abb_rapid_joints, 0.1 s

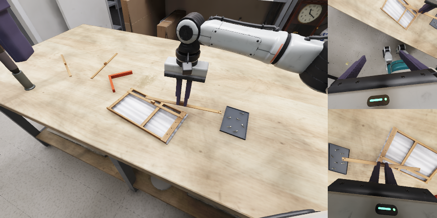R joints 89 29 -87 81 89 -93 78, 525 -146 91, -2 0 -100, 44 90 -1, 17. L joints 141 40 -91 97 136 -115 67, 325 185 415, 0 0 -100, 1 -100 0, 128. Torso joints 278. Base. Camera 148 -13 486, 66 -11 -74, -16 -99 0
T_ROB_R: MoveAbsJ [88.8,28.6,-86.8,81.4,89.3,-93.1,78.5], vmax, fine, tool0;
T_ROB_R: g_MoveTo 16.6;
T_ROB_L: MoveAbsJ [141.1,40.1,-90.9,97.0,135.7,-114.6,67.3], vmax, fine, tool0;
T_ROB_L: g_MoveTo 128.0;
Set_torso [278.1];
Set_base [0.0,0.0,0.0];

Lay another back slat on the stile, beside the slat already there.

T_ROB_R: MoveAbsJ [90.6,20.2,-87.7,72.9,90.3,-92.5,85.0], vmax, fine, tool0;
T_ROB_R: g_MoveTo 0.0;
T_ROB_L: MoveAbsJ [141.6,39.3,-90.7,95.1,136.1,-115.7,66.8], vmax, fine, tool0;
Set_torso [269.3];
